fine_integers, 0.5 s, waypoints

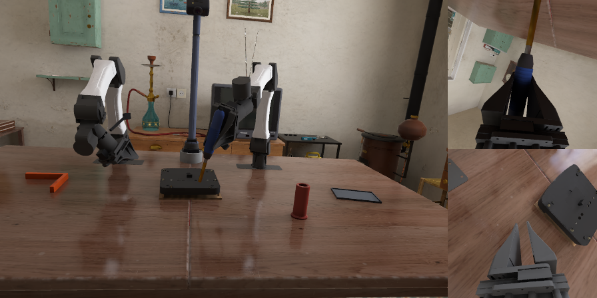R 270 -202 84, -32 58 -75, 52 77 37, 18. L 473 52 185, 70 -60 -37, 56 80 -24, 30. Camera 1360 -9 386, -97 11 -23, 10 99 7
27044,-20213,8414,-5909,-24988,-7122,1817,47308,5166,18484,4466,19584,-6324,2999

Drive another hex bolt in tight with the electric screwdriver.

27051,-20223,8404,-5911,-25040,-7107,1817,45165,-4211,19193,6848,18687,-5319,2001
